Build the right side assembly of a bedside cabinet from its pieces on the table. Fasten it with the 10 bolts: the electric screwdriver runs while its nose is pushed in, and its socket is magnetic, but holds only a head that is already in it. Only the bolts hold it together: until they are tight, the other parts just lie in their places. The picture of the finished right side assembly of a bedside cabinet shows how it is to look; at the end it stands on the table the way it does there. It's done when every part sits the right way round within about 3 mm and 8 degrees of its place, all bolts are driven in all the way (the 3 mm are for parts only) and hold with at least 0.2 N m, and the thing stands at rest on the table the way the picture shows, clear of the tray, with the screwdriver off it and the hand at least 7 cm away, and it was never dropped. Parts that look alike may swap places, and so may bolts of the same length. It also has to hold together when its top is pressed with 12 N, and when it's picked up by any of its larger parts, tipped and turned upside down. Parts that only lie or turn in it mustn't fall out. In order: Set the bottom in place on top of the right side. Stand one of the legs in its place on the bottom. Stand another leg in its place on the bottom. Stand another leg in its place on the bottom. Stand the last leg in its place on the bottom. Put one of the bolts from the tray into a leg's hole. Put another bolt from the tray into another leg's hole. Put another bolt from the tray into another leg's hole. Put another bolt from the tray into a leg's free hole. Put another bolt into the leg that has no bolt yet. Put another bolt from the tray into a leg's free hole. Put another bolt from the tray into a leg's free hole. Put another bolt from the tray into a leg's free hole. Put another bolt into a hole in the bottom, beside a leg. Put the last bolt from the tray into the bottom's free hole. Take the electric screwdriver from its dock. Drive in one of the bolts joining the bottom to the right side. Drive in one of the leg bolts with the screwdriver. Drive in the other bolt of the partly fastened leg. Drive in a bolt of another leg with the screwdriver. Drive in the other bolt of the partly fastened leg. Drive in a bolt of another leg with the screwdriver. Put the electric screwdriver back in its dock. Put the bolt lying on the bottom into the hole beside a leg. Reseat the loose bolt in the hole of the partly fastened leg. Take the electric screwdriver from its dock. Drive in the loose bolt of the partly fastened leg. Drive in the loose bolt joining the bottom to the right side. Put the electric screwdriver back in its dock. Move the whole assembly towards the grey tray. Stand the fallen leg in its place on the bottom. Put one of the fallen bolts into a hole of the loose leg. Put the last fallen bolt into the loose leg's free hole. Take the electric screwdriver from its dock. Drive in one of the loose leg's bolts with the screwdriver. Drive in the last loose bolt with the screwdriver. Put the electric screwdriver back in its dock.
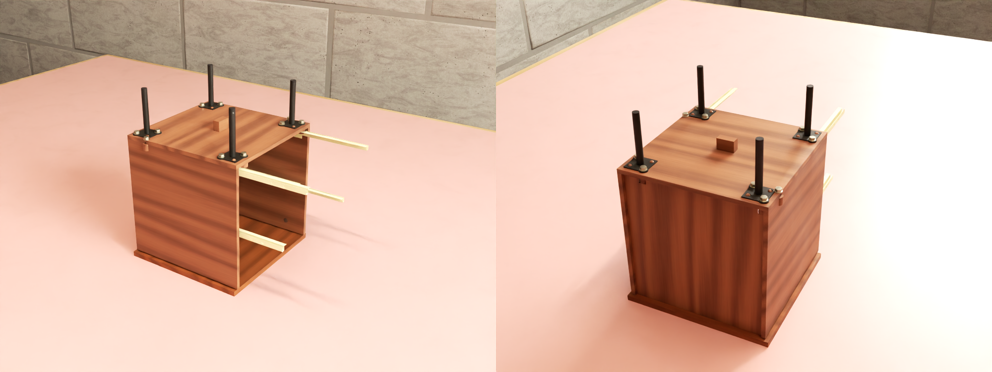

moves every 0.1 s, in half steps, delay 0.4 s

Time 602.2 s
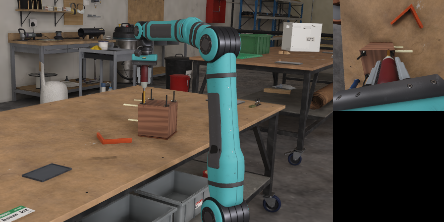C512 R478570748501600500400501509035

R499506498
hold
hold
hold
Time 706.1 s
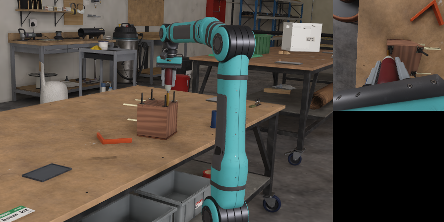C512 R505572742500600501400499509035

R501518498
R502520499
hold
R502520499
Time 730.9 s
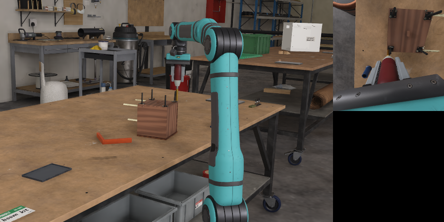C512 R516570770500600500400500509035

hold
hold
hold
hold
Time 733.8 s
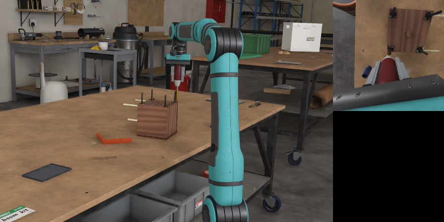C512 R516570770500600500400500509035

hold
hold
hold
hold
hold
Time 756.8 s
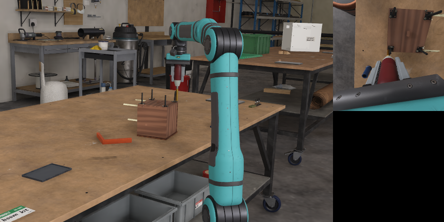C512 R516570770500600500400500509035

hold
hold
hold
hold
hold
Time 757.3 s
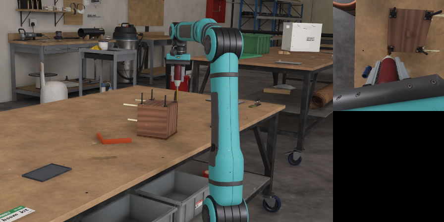C512 R516570770500600500400500509035

hold
hold
hold
hold
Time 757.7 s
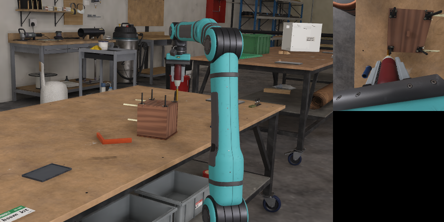C512 R516570770500600500400500509035

hold
hold
hold
hold
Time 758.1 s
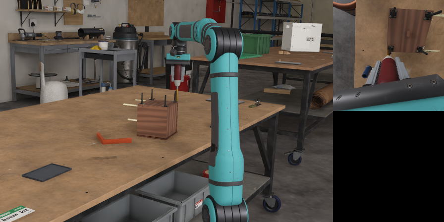C512 R516570770500600500400500509035

hold
hold
hold
hold
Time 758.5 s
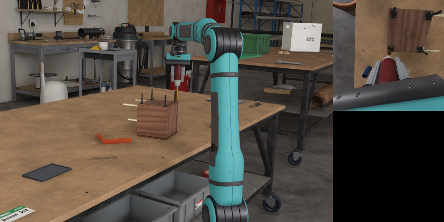C512 R516570770500600500400500509035

hold
hold
hold
hold
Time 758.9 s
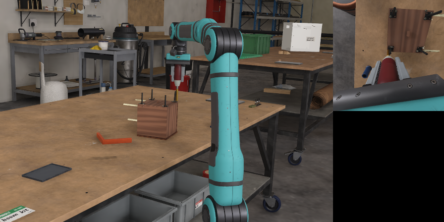C512 R516570770500600500400500509035

hold
hold
hold
hold
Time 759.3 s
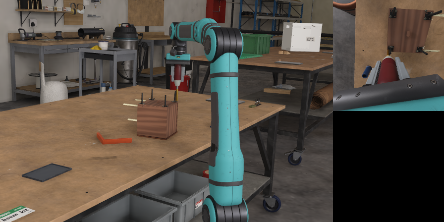C512 R516570770500600500400500509035

hold
hold
hold
hold
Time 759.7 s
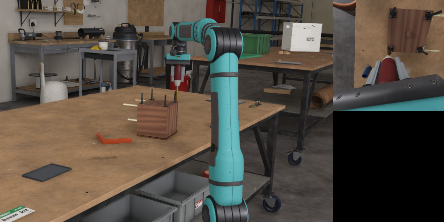C512 R516570770500600500400500509035

hold
hold
hold
hold
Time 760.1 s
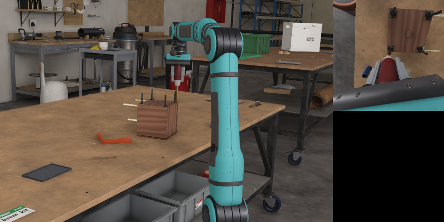C512 R516570770500600500400500509035

hold
hold
hold
hold
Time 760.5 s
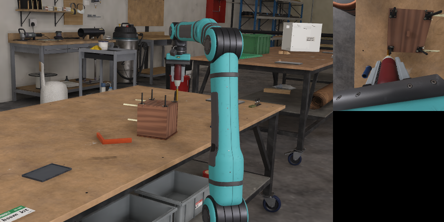C512 R516570770500600500400500509035

hold
hold
hold
hold
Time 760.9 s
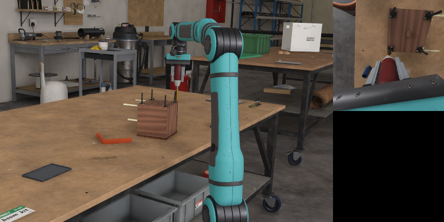C512 R516570770500600500400500509035

hold
hold
hold
hold
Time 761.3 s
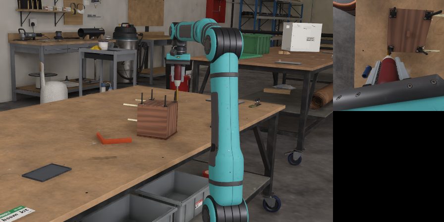C512 R516570770500600500400500509035

hold
hold
hold
hold
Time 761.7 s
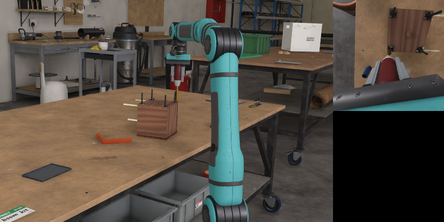C512 R516570770500600500400500509035

hold
hold
hold
hold
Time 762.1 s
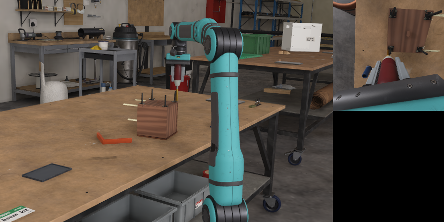C512 R516570770500600500400500509035

hold
hold
R499496496
hold
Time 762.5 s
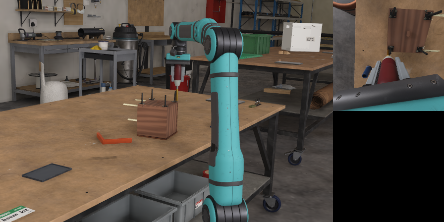C512 R516570770500600500400500509035

R498496494
hold
R499496496
hold
hold
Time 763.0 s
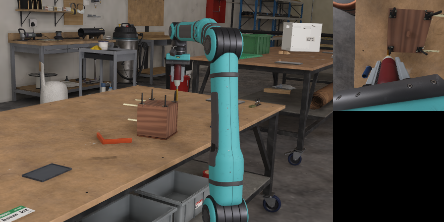C512 R516570769500600501400500509035

R499496498
hold
hold
hold
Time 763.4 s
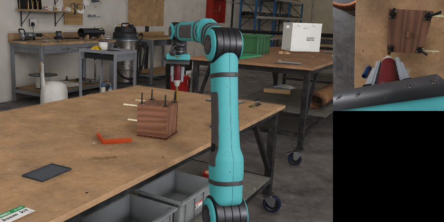C512 R516570769500600501400500509035

hold
hold
hold
hold
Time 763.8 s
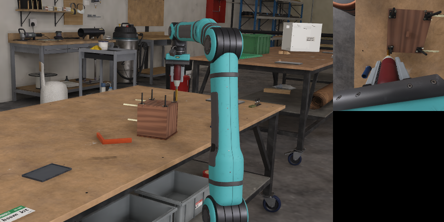C512 R516571769500600501400500509035

hold
hold
hold
hold
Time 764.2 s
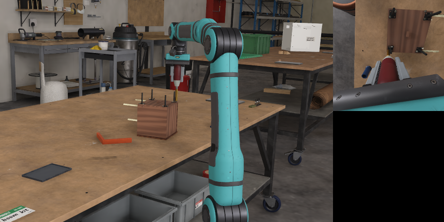C512 R516570769500600501400500509035

hold
hold
hold
hold
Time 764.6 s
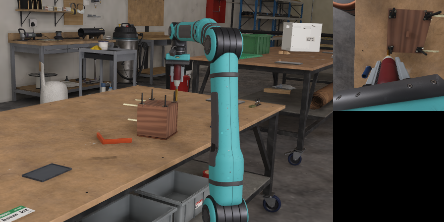C512 R516570769500600501400500509035

hold
hold
hold
hold
